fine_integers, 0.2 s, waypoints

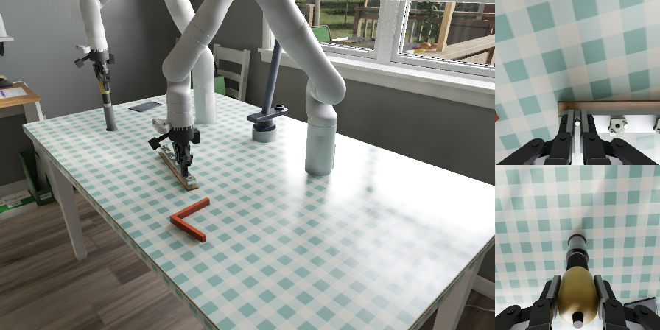R 425 -520 956, 0 0 -100, -5 -100 0, 36. L 463 130 824, 2 0 -100, -24 -97 0, 5. Camera 981 1032 1339, -59 -68 -44, -76 65 -1
42536,-51989,95635,31374,-790,27,3629,46291,13040,82389,31176,-3727,387,507

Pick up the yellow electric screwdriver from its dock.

42537,-51988,95637,31381,-787,18,2647,46284,13031,82300,31170,-3729,392,25
